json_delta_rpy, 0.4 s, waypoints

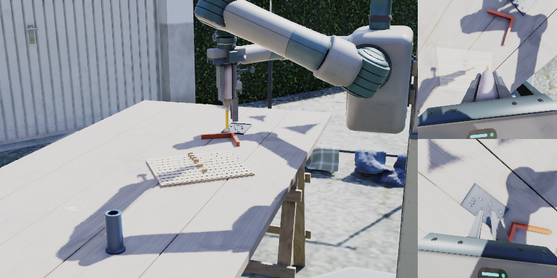R 626 -343 57, -1 -10 -100, -51 86 -8, 23. L 542 -1 225, 0 0 -100, -62 -78 0, 35. Base. Camera -41 1696 618, 34 -89 -29, -94 -35 -2

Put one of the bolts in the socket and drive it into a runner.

{"right": {"position": {"x": 4.1, "y": 6.5, "z": -5.4}, "rotation": {"roll": -2.2, "pitch": -8.0, "yaw": -51.3}, "grip": 0.06}, "left": {"position": {"x": -0.3, "y": 0.2, "z": 1.3}, "rotation": {"roll": 0.0, "pitch": -0.1, "yaw": 0.5}, "grip": 0.00}, "base": {"forward": 0.3, "left": 0.3, "turn_left": 0.0}}
